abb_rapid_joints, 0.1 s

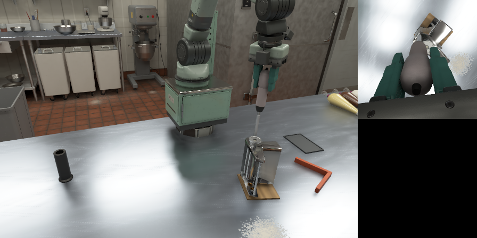R joints -7 16 -3 108 9 60 61, 408 29 352, -7 12 -99, 88 47 -1, 35. Camera 975 -466 579, -84 32 -44, 35 94 1
MoveAbsJ [-6.8,15.6,-3.0,108.2,9.4,59.9,61.0], vmax, fine, tool0;
g_MoveTo 35.1;

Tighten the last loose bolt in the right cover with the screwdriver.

MoveAbsJ [-6.9,15.9,-3.0,108.2,9.3,59.7,61.1], vmax, fine, tool0;
g_MoveTo 1.1;
